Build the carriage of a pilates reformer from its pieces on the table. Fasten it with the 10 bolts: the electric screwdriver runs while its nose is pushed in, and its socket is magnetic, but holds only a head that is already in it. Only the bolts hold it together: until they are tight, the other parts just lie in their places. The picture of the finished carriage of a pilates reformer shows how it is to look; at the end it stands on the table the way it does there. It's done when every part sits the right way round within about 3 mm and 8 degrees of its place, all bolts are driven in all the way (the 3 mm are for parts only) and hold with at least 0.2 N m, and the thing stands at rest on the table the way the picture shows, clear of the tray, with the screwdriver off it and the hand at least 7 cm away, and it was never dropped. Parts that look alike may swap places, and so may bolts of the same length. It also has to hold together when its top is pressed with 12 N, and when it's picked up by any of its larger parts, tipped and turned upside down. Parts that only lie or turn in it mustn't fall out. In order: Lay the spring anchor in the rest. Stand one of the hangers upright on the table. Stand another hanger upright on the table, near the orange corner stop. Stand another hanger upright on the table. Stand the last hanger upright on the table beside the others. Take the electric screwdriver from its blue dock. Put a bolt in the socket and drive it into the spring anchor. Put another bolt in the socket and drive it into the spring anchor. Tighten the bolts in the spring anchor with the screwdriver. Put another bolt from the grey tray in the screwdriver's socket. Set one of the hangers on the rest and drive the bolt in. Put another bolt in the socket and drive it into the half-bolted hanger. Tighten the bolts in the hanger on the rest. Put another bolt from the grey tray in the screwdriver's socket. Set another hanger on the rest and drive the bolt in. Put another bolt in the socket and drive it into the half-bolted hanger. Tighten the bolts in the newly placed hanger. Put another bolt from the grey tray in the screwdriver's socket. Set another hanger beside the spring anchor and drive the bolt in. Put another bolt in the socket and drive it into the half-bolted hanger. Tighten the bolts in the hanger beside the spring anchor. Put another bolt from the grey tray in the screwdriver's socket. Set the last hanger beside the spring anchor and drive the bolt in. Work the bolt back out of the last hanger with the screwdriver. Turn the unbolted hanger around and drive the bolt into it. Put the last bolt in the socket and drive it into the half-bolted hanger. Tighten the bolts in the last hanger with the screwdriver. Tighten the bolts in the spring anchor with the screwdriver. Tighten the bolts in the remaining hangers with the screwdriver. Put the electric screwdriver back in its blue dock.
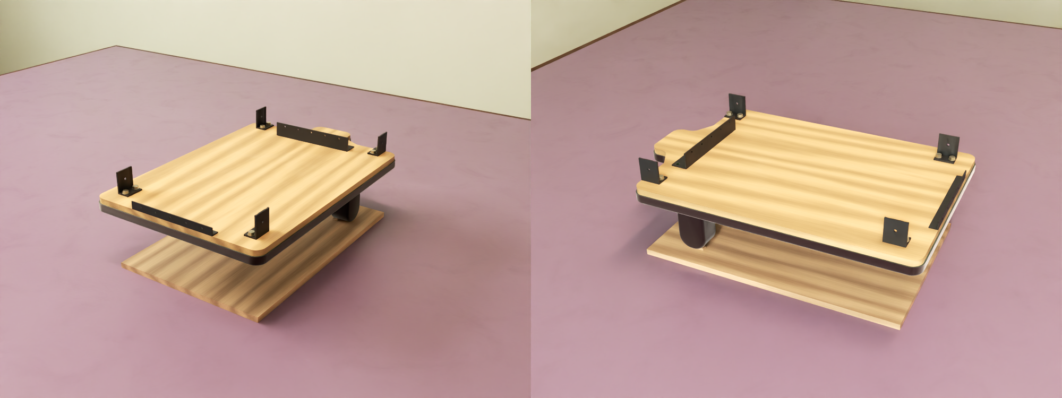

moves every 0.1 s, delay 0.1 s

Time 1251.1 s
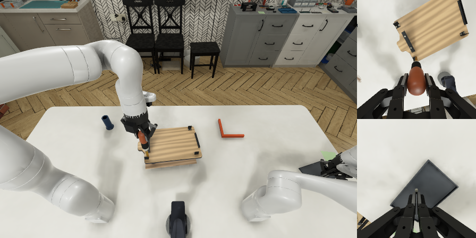C550 R681696323501600500417501555002e669580254 L466632337499600498595500468034e416528283

hold
hold
hold
hold
hold
hold
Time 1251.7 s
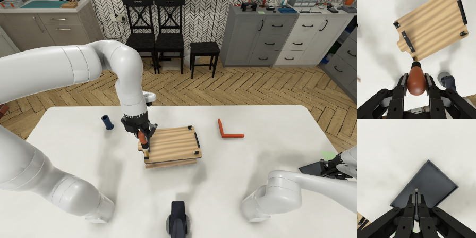C550 R681696323501600500417501555002e669580254 L466632337499600498595500468034e416528283

hold
hold
hold
hold
hold
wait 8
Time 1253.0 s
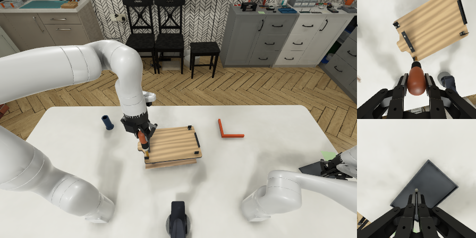C550 R681696323501600500417501555002e669580254 L466632337499600498595500468034e416528283

hold
hold
hold
hold
hold
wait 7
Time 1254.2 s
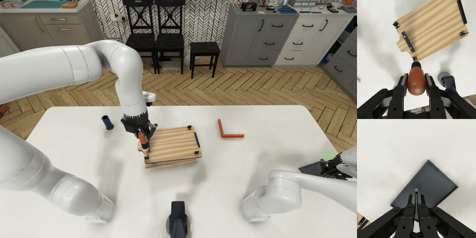C550 R681696323501600500417501555002e669580254 L466632337499600498595500468034e416528283

hold
hold
hold
hold
hold
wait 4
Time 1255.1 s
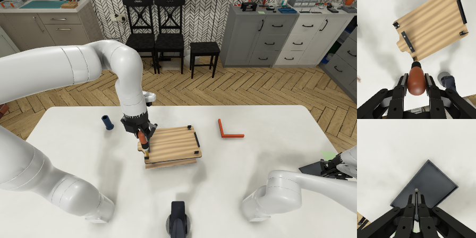C550 R681696323501600500417501555002e669580254 L466632337499600498595500468034e416528283

hold
hold
hold
hold
hold
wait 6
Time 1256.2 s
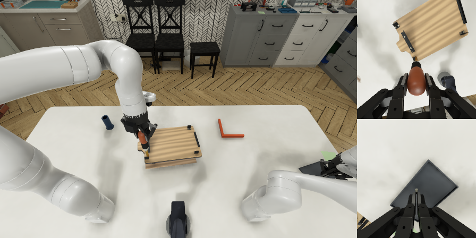C550 R681696323501600500417501555002e669580254 L466632337499600498595500468034e416528283

hold
hold
hold
hold
hold
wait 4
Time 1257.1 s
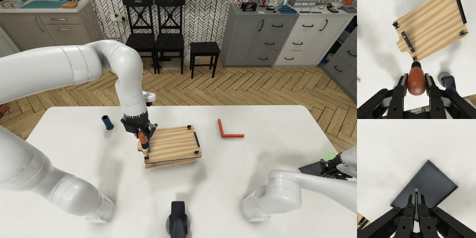C550 R681696323501600500417501555002e669580254 L466632337499600498595500469034e416528283

hold
hold
hold
hold
hold
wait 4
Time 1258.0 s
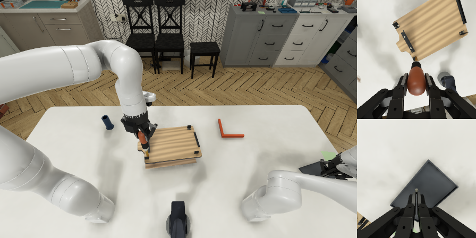C550 R681696323501600500417501555002e669580254 L466632337499600498595500468034e416528283

L500498501
L500500501
L500501500
L501502499
L501501500
L501502500
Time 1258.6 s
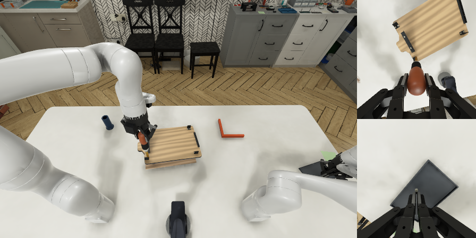C550 R681696323501600500417501555002e669580254 L466634337500600498595500469034e416528283

L501502500
L501502500
L501502500
L500503500
L501502501
